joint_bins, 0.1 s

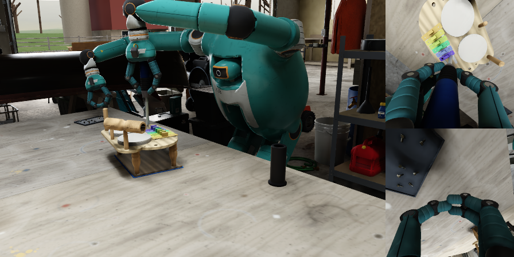R joints 67 88 -54 79 -62 78 46, 496 -428 77, -2 39 -92, -73 63 28, 0, tips 0 -5 128, 12 3 129, -12 4 130. L joints 115 42 -70 72 -83 101 10, 567 81 221, -5 3 -100, 69 -72 -6, 17, tips 0 17 145, 12 -17 146, -12 -16 147. Torso joints 415. Base. Camera 1105 1008 383, -59 -76 -26, -79 62 -3

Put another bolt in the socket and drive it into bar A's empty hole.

131 129 124 125 120 128 161 0 128 128 128 128 128 128 128 128 128 128 128 128 128 128 128 128 4 128 128 128 128 128 128 128 128 128 128 128 128 128
